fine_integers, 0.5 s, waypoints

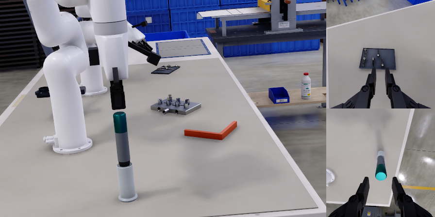R 252 -718 265, 0 0 -100, 9 -100 0, 50. L 307 661 115, 68 -30 -67, -40 -91 0, 20. Camera 347 -1870 588, 1 95 -30, 100 -3 -7
25184,-71801,26538,-31360,-1411,65,4974,30740,66080,11550,26664,-5639,11939,1971

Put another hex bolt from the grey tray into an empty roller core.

25198,-71787,26543,-31360,-1412,63,4973,30700,66163,6375,26667,-5645,11943,1971
